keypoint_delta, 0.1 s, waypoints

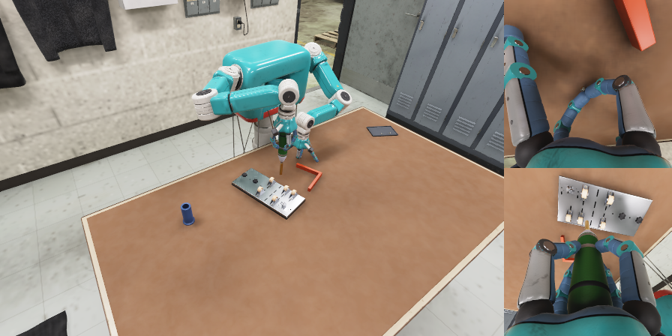R 118 623 870, -1 100 0, -27 0 96, 28, tips 0 -21 122, 22 0 122, 0 20 123, -19 0 122. L 242 892 1140, -1 100 0, -41 0 -91, 0, tips 0 5 110, 90 0 114, 0 -6 110, -88 0 115. Base. Camera 895, 0 65 76, 100 0 0

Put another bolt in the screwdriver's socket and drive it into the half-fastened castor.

R500499500497500515504499487t500530481i457497462m501457463r541497463 L500482500501500499501500499t500496497i495500504m500508494r508500504 B500500500
